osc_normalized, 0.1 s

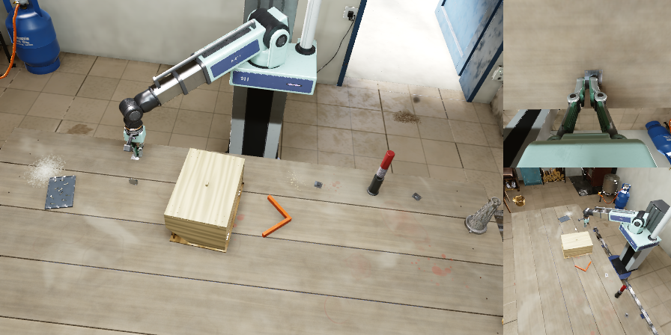R 419 -463 21, 0 0 -100, 3 -100 0, 7. Base. Camera 1575 2 1339, -66 0 -75, -9 99 8

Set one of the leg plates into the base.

[0.000, 0.000, 0.016, 0.000, 0.000, 0.000, 0.99, 0.000, 0.000, 0.000]
